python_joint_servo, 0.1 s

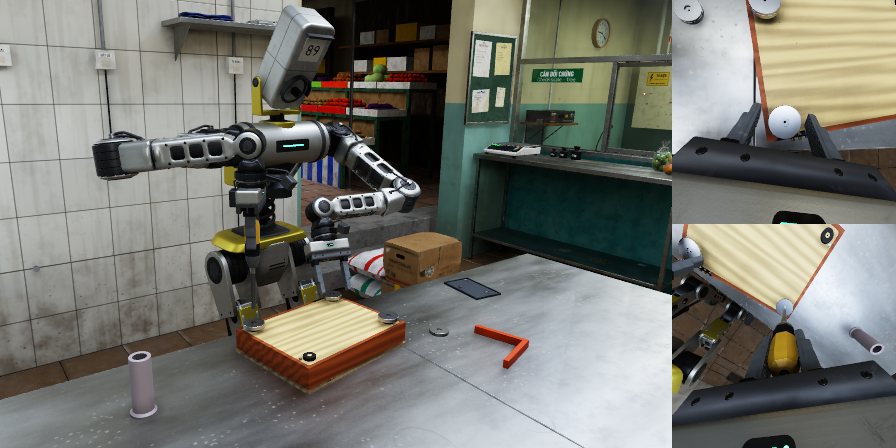R joints 91 76 -82 122 -85 97 1, 353 -316 263, 0 1 -100, 71 -70 -1, 31. L joints 61 10 -98 112 -151 87 86, 352 -63 92, 47 -16 -87, -33 -94 0, 62. Torso joints 436. Base. Camera 1262 -963 587, -69 68 -25, 70 71 2
right.servo_j([1.590, 1.334, -1.436, 2.125, -1.482, 1.696, 0.011])
right.gripper.move(0.031)
left.servo_j([1.073, 0.173, -1.709, 1.962, -2.629, 1.524, 1.506])
left.gripper.move(0.062)
torso.move(0.436)
base.move(0.000, 0.000, 0.000)

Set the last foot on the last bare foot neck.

right.servo_j([1.592, 1.333, -1.435, 2.125, -1.481, 1.698, 0.012])
right.gripper.move(0.000)
left.servo_j([1.114, 0.244, -1.665, 1.966, -2.575, 1.486, 1.446])
left.gripper.move(0.065)
